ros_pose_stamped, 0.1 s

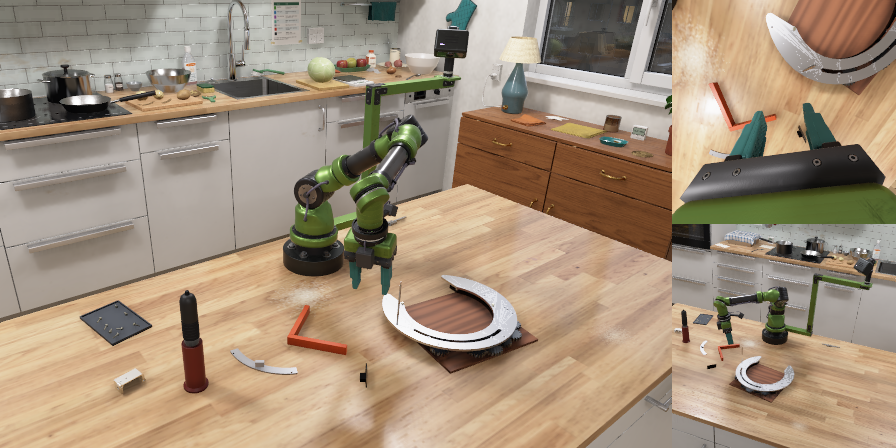R 380 -127 160, -10 18 -98, 84 54 1, 52. Camera 1101 -796 747, -71 56 -42, 61 79 3
pose: {position: {x: 0.3797, y: -0.1268, z: 0.1599}, orientation: {x: -0.477, y: -0.873, z: -0.054, w: 0.088}}
gripper: {position: 0.0521}

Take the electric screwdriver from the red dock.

pose: {position: {x: 0.3665, y: -0.1701, z: 0.1680}, orientation: {x: -0.420, y: -0.904, z: -0.034, w: 0.071}}
